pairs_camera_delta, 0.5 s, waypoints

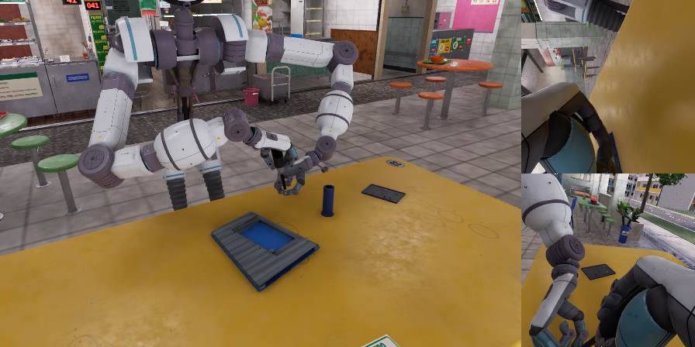R 72 -34 1277, 17 68 71, 98 -16 -7, 24, tips 20 30 153, 34 73 154, 9 77 154. L 97 81 1383, -26 83 -49, 94 11 -31, 0, tips 24 -50 133, 28 -66 135, 9 -55 81. Base. Camera 1458, -3 -91 -42

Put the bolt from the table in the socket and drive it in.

R: position x=-4 y=-3 z=-4 rotation rx=-5.0 ry=-10.0 rz=-11.3 grip=-14 thumb thumb_x=+4 thumb_y=+30 thumb_z=-9 index index_x=-3 index_y=-16 index_z=-7 middle middle_x=-2 middle_y=-19 middle_z=-10 | L: position x=+0 y=+1 z=+0 rotation rx=+0.5 ry=-0.1 rz=+0.2 grip=+1 thumb thumb_x=+0 thumb_y=-4 thumb_z=-2 index index_x=+1 index_y=+3 index_z=-1 middle middle_x=+0 middle_y=+0 middle_z=+0 | base forward=+0 left=+0 turn_left=+0.0
